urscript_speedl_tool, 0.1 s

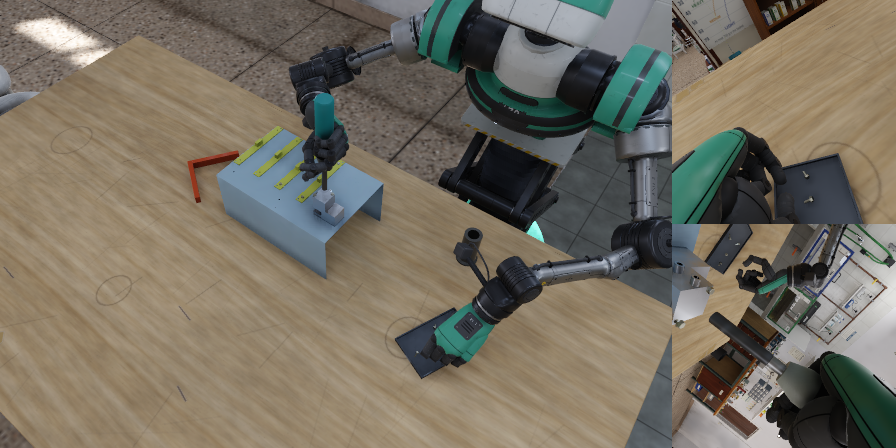R -53 700 671, -45 11 -88, 89 14 -44, 0, tips 15 51 120, 23 45 124, 5 37 118, -10 39 72, -22 38 69. L 187 969 471, -16 97 17, 73 0 68, 3, tips 18 -34 106, 18 -59 108, 7 -44 74, -9 -40 66, -21 -39 60. Base. Camera 1013, -1 78 62, 100 1 0

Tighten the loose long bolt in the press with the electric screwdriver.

speedl(in_tool([0.024, -0.044, 0.042, 0.00, -0.01, -0.08]), a=5) # right
rq_move(255) # right
set_thumb([0.000, 0.000, 0.000]) # right
set_index([0.000, 0.000, 0.000]) # right
set_middle([0.000, 0.000, 0.000]) # right
set_ring([0.000, 0.000, 0.000]) # right
set_little([0.000, 0.000, 0.000]) # right
speedl(in_tool([0.000, 0.000, 0.000, 0.00, 0.00, 0.00]), a=5) # left
rq_move(248) # left
set_thumb([0.000, 0.000, 0.000]) # left
set_index([0.000, 0.000, 0.000]) # left
set_middle([0.000, 0.000, 0.000]) # left
set_ring([0.000, 0.000, 0.000]) # left
set_little([0.000, 0.000, 0.000]) # left
set_base([0.000, 0.000, 0.00])
